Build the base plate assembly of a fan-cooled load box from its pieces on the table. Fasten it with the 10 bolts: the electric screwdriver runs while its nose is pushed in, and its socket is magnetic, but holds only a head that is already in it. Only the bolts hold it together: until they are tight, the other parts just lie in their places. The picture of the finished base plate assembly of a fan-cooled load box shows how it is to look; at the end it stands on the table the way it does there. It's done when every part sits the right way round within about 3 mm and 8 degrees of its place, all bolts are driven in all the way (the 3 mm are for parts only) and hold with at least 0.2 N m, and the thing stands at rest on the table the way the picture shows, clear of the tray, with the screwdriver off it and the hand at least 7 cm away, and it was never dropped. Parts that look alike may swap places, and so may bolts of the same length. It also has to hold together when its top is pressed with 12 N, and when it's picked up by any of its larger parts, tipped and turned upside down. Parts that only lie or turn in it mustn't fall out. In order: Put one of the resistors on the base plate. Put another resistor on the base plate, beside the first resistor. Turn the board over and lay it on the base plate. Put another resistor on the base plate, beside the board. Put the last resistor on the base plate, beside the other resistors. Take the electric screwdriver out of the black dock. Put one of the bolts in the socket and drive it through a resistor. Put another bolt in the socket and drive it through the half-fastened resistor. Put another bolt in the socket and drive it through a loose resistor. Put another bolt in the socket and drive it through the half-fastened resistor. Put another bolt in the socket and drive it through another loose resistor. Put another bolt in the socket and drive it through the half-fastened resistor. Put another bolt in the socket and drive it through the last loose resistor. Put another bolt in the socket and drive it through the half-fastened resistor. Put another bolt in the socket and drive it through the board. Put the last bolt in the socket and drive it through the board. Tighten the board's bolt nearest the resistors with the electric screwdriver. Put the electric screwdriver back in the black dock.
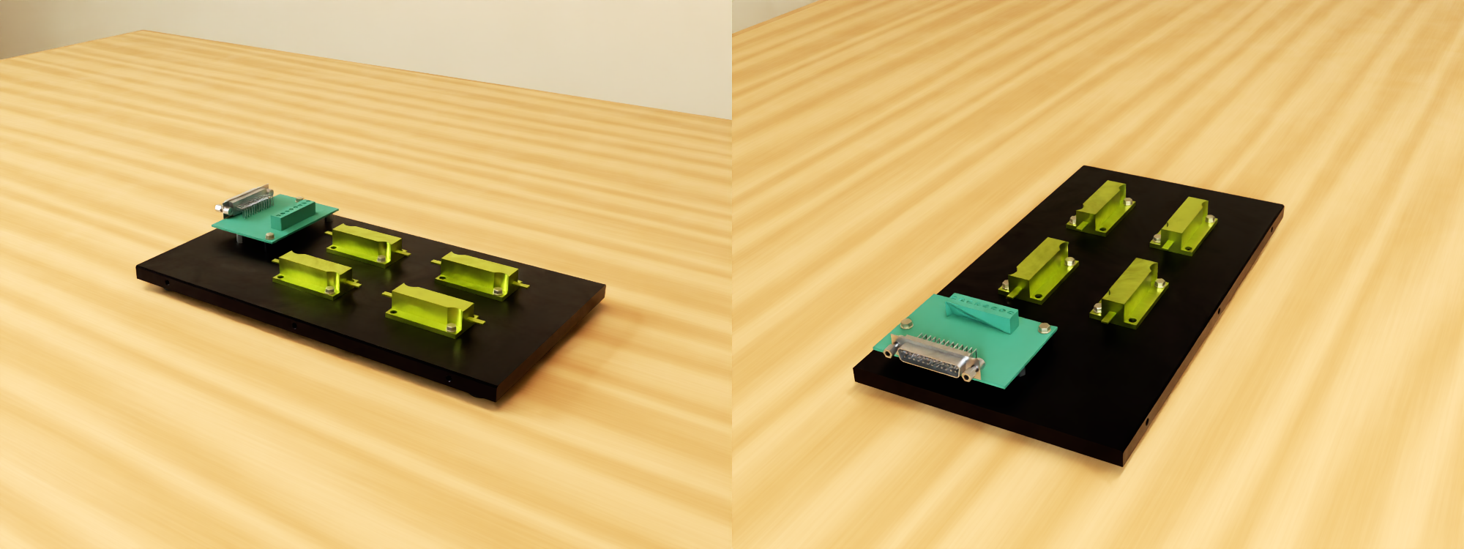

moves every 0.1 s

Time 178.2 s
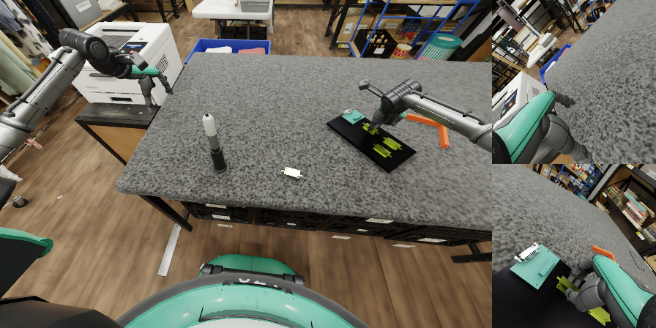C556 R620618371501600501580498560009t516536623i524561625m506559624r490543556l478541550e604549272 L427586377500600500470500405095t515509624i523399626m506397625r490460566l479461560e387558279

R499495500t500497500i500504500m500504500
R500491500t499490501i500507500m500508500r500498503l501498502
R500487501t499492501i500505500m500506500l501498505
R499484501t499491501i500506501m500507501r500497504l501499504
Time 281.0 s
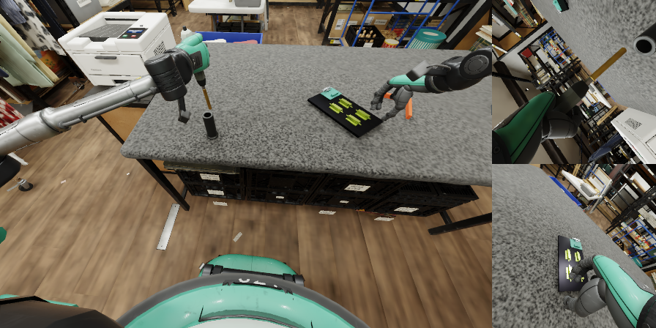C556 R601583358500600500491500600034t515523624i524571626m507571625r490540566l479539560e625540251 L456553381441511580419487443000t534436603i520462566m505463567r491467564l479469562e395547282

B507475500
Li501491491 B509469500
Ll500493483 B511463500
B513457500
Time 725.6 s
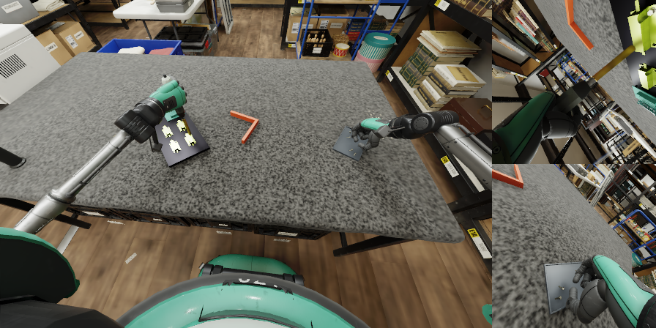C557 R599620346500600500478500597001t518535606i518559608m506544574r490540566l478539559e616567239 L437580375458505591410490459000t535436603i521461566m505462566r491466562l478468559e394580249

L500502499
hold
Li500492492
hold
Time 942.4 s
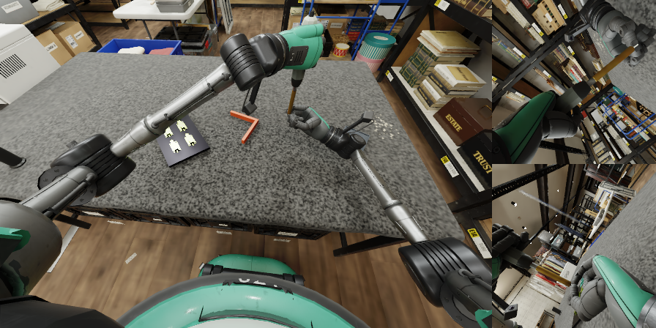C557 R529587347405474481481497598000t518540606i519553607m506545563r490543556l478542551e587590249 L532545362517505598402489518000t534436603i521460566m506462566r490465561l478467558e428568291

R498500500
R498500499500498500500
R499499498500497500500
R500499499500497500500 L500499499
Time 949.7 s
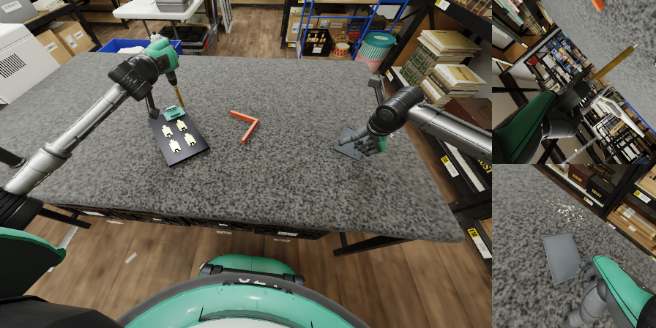C557 R586613338463592516593536510039t515510615i515584617m506543574r490541566l479539560e618554251 L429562389442505581419488443000t534436603i520460566m505461566r490465561l478467558e394569266

R516509495483513484500 L456521509500493500500
R511507496487509488500 L460521507499496500500
R506505497491506492500 L465520506499498500500m500493493l501494490
R502504498495503496500 L474517503l500494490
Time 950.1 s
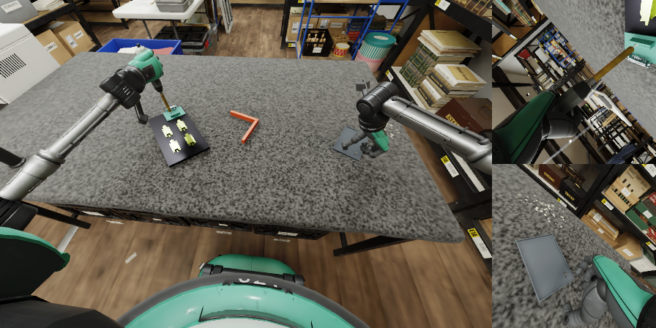C557 R592616336481598503598519492039t515510615i515584617m506543574r490541566l479539560e612556259 L413571392436505577423488437000t534436603i520460566m505461566r490465561l478467558e392569263

L482515501
L491510500l501494490
L497507500
L501503500500500499500
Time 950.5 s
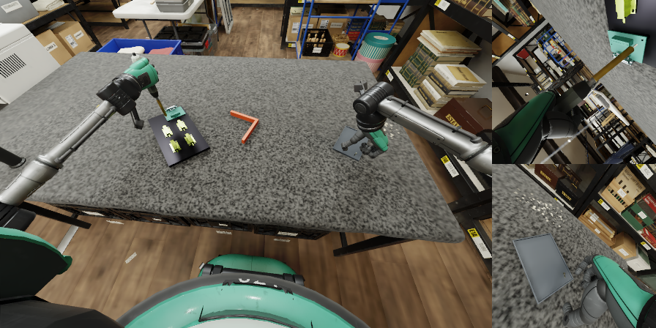C557 R592617336483598502598517490039t515510615i515584617m506543574r490541566l479539560e611557260 L408576393436505577423488437000t534436603i520460566m505461566r490465561l478467558e392570261

hold
Ll500494490
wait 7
Li501492493
hold
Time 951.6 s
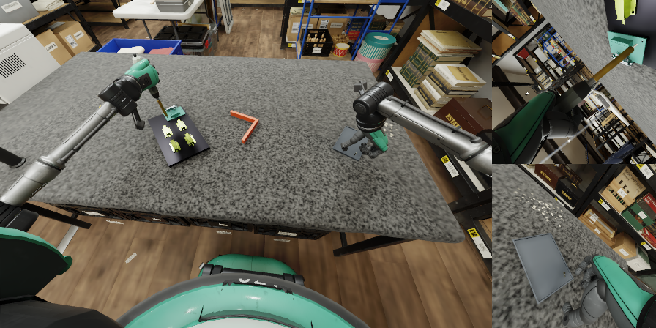C557 R592617336483598501598518491039t515510615i515584617m506543574r490541566l479539560e611557260 L408576393436505577423489437000t534436603i520460566m505461566r490465561l478467558e393571261

Ll501493490
hold
hold
hold
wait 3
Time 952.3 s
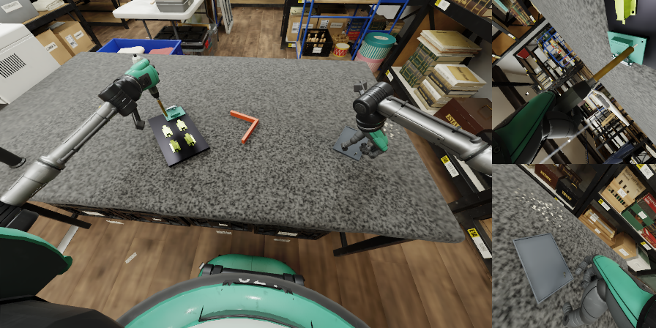C557 R592617336483598501598518491039t515510615i515584617m506543574r490541566l479539560e611557260 L408576393436505577423489437000t534436603i520460566m505461566r490465561l478467558e393571261

Lm501493493
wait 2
Lm500493493
L499499499
L498500499
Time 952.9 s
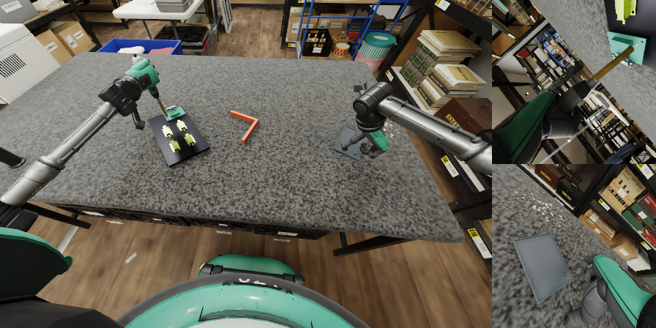C557 R592617336483598501598518491039t515510615i515584617m506543574r490541566l479539560e611557260 L408576393436505577423489437000t534436603i520460566m506461566r490465561l478467558e393571261

L497502499
L498502500m499493493
L499502500i501492492
L500502500
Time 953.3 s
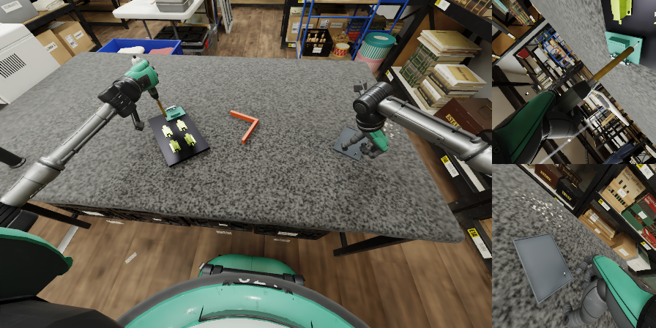C557 R592617336483598501598518491039t515510615i515584617m506543574r490541566l479539560e611557260 L407577393436505577423489437000t534436603i520460566m505461566r490465561l478467558e393571261

L499502500
L499502500
L500501500
L501502500i500492492l500494491
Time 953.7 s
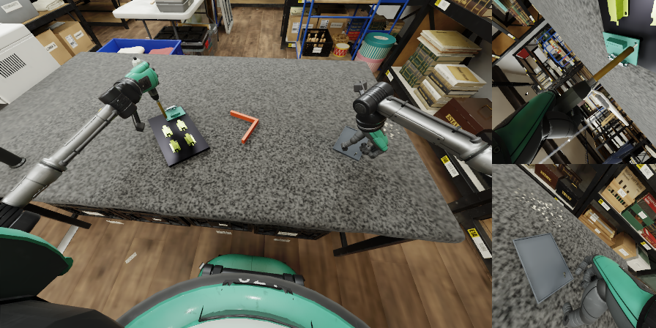C557 R592617336483598501598518491039t515510615i515584617m506543574r490541566l479539560e611557260 L407578393436505577423489437000t534436603i520460566m505462566r490465561l478467558e393572261

hold
L500501500l499491490
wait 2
L500501500
Li501492492
hold
L500499500
L500497500m501493493
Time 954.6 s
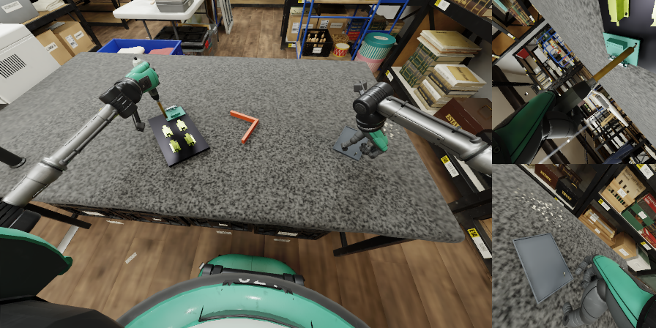C557 R592617336483598501598518491039t515510615i515584617m506543574r490541566l479539560e611557261 L407579393436506577423489437000t534436603i520460566m505461566r490465561l477467558e393572261

L501497499r500492494l500492489
L502497499
L502498499i501492492
L501500499
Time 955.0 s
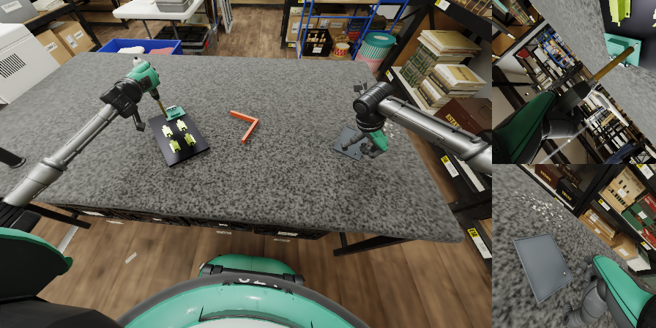C557 R592617336483598501598518491039t515510615i515584617m506543574r490541566l479539560e611557260 L407578393436506577423489437000t534436603i520460566m506461566r491465562l477467558e393572261

Lr499493493
L499501500
Lm499493493
hold
L500499499
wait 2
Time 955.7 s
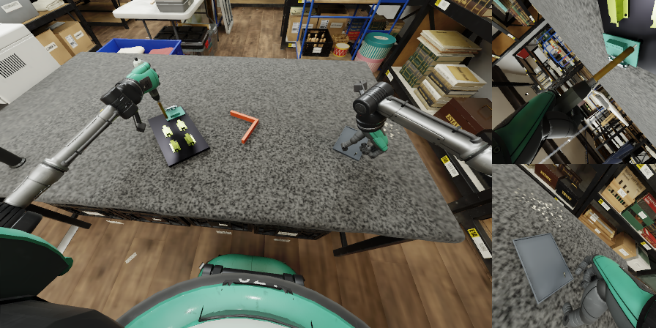C557 R592617336483598501598518491039t515510615i515584617m506543574r490541566l479539560e611557260 L407579393436506577423489437000t534436603i520460566m505461566r491465561l477467558e393572261

hold
hold
L500500500i502492493
L500500501
L500500501
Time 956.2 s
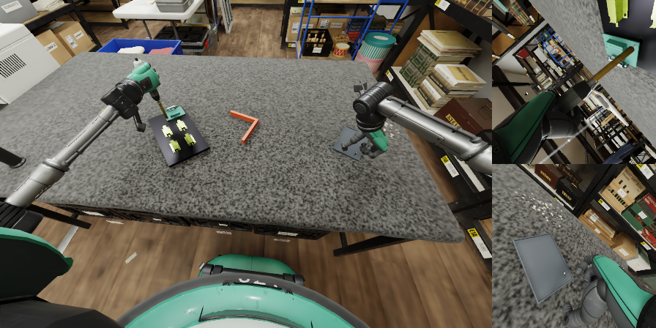C557 R592617336483598501598518491039t515510615i515584617m506543574r490541566l479539560e611557260 L407579393436506577423489437000t534436603i521460566m505461566r491465561l478467558e394572261

L500500500
L500501499
Li500492492
L501500499
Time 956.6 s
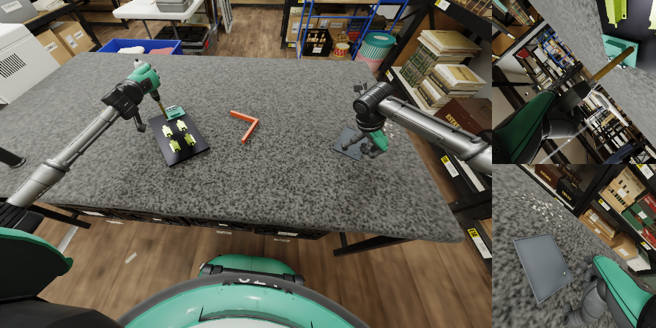C557 R592617336483598501598518491039t515510615i515584617m506543574r490541566l479539560e611557260 L407580393436506577423489437000t534436603i520460566m505461566r491465561l477467558e394573261

Lr499493492
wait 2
Lm500492493
Lr499493493l500493488
hold
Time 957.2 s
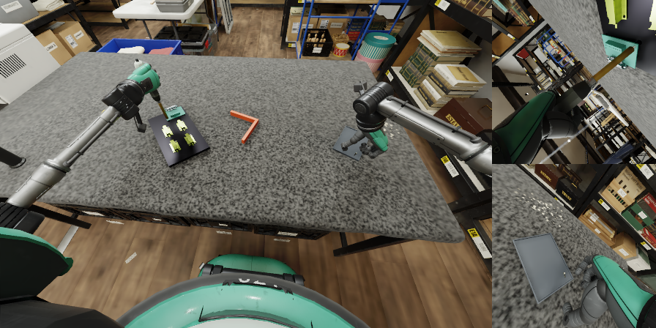C557 R592617336483598501598518491039t515510615i515584617m506543574r490541566l479539560e611557260 L407580393436506577423489437000t534436603i520460565m505461566r490465561l478467558e394573261

hold
Ll500492489
hold
L500500501
hold
L499500501i501492493
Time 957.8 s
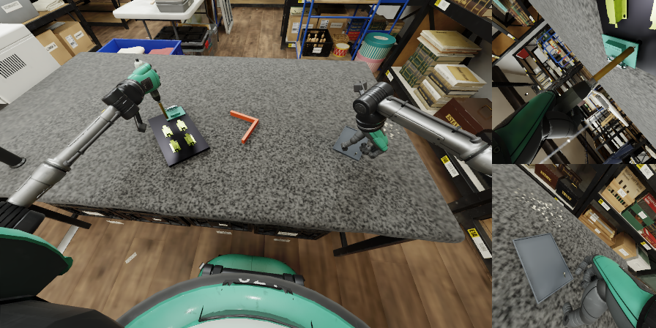C557 R592617336483598502598518491039t515510615i515584617m506543574r490541566l479539560e611557260 L407580393436506577423489437000t534436603i520460565m505462566r490465561l477467558e394573262

Ll501493489
L498500500
L499500499
L499499498m501492494
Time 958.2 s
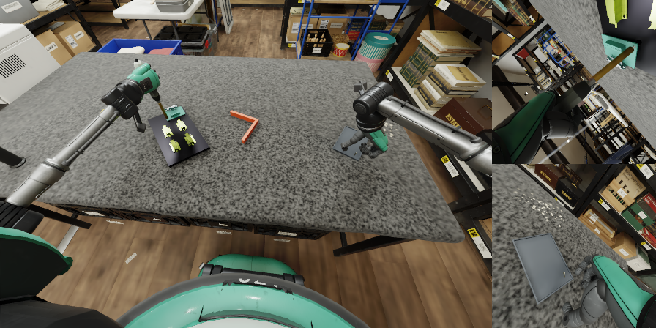C557 R592617336482598501598518491039t515510615i515584617m506543574r490541566l479539560e611557260 L407580393436506577423489437000t534436603i520460566m505461566r490465561l478467558e394572262

hold
L500499499l501493490
L501499499
L502499499
L502500500m499493493
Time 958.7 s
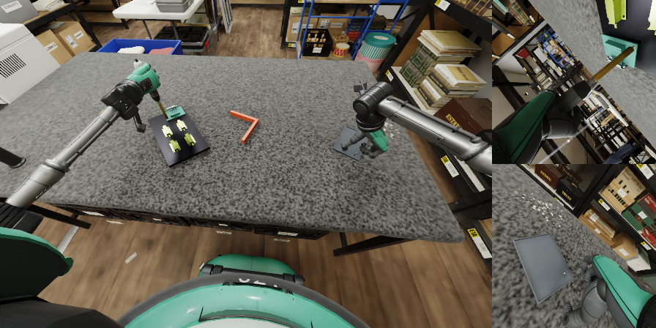C557 R592617336483598501598518491039t515510615i515584617m506543574r490541566l479539560e611557260 L407580393436506577423489437000t534436603i520460566m506461566r490465561l478467558e394573261

L501500501
hold
L499500501r499492494
hold
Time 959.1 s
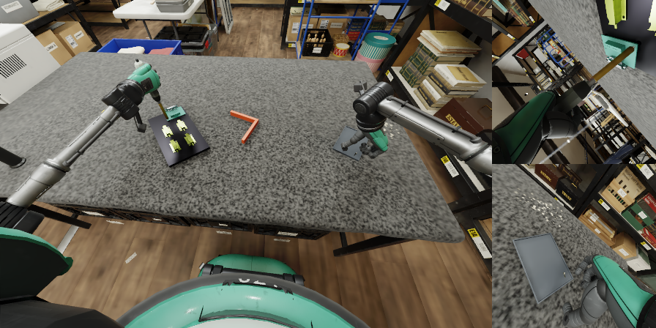C557 R592617336483598502598518491039t515510615i515584617m506543574r490541566l479539560e611557260 L407580393436506577423488437000t534436603i520460566m505462566r490465561l478467558e394572261

L499499500
Ll500493490
hold
hold
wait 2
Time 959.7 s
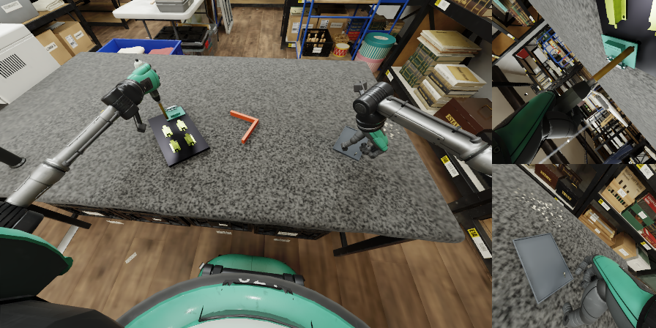C557 R592617336483598501598518491039t515510615i515584617m506543574r490541566l479539560e611557260 L407580393436506577423489437000t534436603i520460566m505461566r490465561l478467558e394572261

Lr500493493
Le505506499
hold
hold
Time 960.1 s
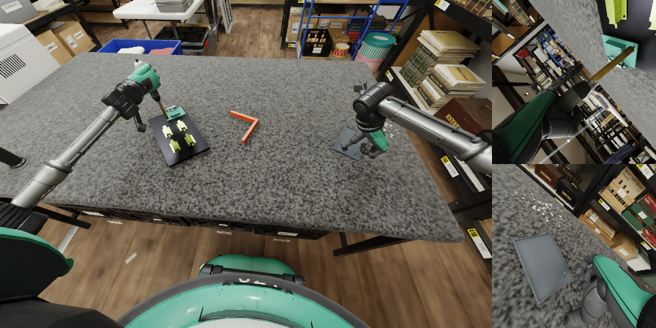C557 R592617336483598502598518491039t515510615i515584617m506543574r490541566l479539560e611557260 L407580393436506577423489437000t534436603i520460566m505461566r491465561l478467558e395574261

Lr499493493
hold
L499500500
L498500501
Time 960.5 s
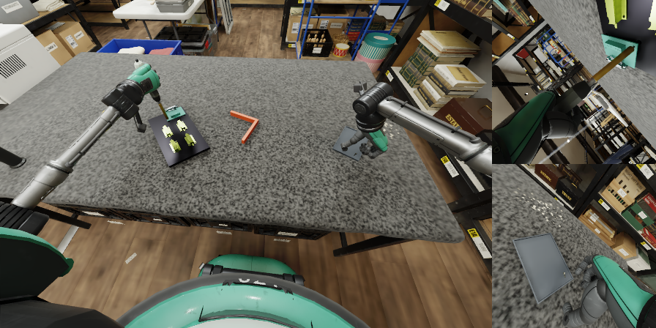C557 R592617336483598501598518491039t515510615i515584617m506543574r490541566l479539560e611557260 L407580393436506577423489437000t534436603i520460566m505461566r491465561l478467558e395574261

L498502501
L498503501
L499504501
L498505501
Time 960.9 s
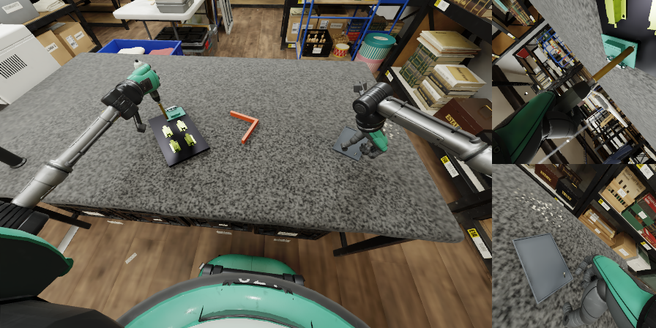C557 R592617336482598502598518491039t515510615i515584617m506543574r490541566l479539560e610557261 L406580394436507577423489437000t534436603i520460566m505461566r491465561l478467558e395574262

Li500492492
L499504501
hold
hold
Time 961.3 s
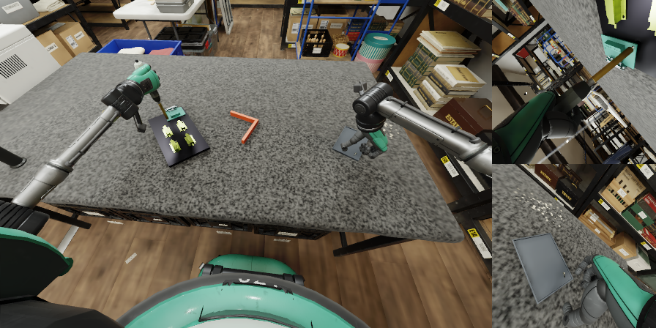C556 R593613340482598502598518490039t515510615i515584617m506543574r490541566l479539560e611552264 L407576398437507577423489438000t534436603i520460565m505461566r491465561l478467558e395569266

Lr499493493
hold
hold
L499504501
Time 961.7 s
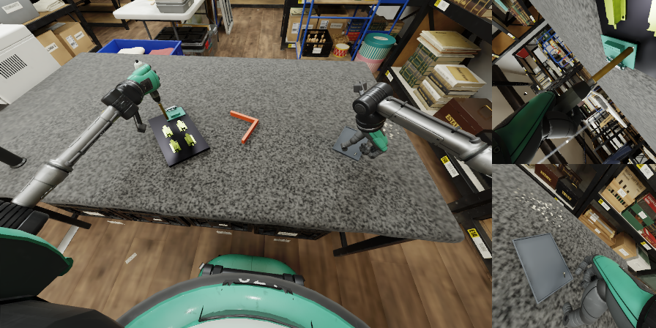C556 R593613340482598502598518490039t515510615i515584617m506543574r490541566l479539560e611552264 L407576398437508577423489438000t534436603i520460565m505461566r490465561l478467558e395569266

Li501492493
hold
L499504500
hold
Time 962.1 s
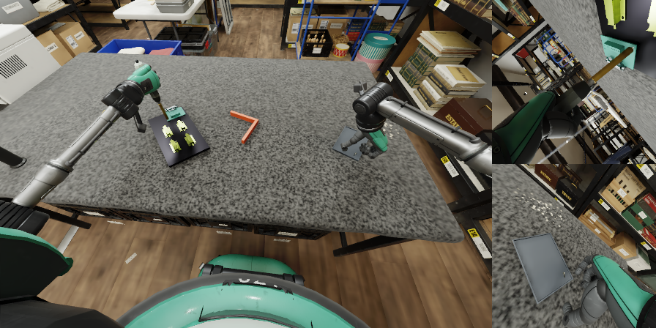C556 R593613340482598502598518490039t515510615i515584617m506543574r490541566l479539560e611552264 L407577398437508577423489438000t534436603i520460566m505461566r490465561l478467558e395569266

hold
L499504501i502492492
hold
L499505501
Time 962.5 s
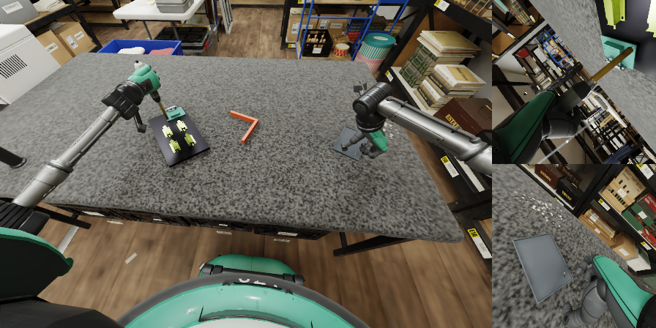C556 R593613340482598502598518490039t515510615i515584617m506543574r490541566l479539560e611552264 L407577398437508577423489438000t534436603i521460565m505462566r490465561l478467558e395570266

hold
L499506501
hold
Li500492493m501492493
